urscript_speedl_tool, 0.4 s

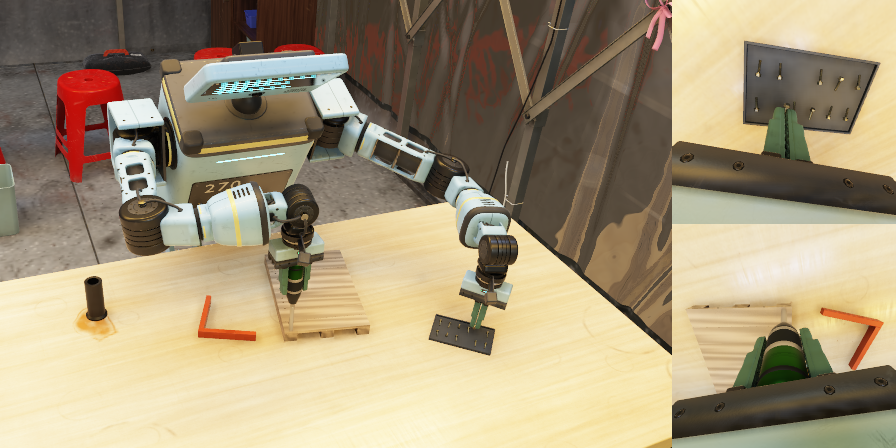R -8 996 1296, 0 100 0, -91 0 -42, 38. L 435 1119 1364, -5 100 -3, -93 -4 37, 2. Base. Camera 1150, 5 54 84, 100 -9 0

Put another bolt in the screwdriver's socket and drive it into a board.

speedl(in_tool([0.000, 0.000, 0.000, 0.00, 0.00, 0.00]), a=5) # right
rq_move(254) # right
speedl(in_tool([0.056, 0.062, -0.018, -0.30, 0.35, 0.18]), a=5) # left
rq_move(255) # left
set_base([0.000, 0.000, 0.000])
